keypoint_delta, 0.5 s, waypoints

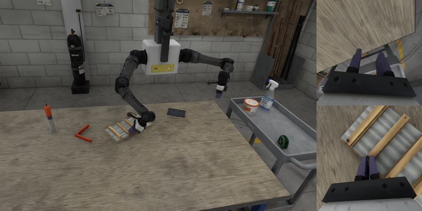R -124 926 1094, -64 77 2, -5 -7 100, 6. L 547 800 1448, 0 100 0, 45 0 89, 39. Base. Camera 969, 4 54 84, 100 -6 0

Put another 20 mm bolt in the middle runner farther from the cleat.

R510512500482483504483483495 L500500500500500500500500500 B500500500
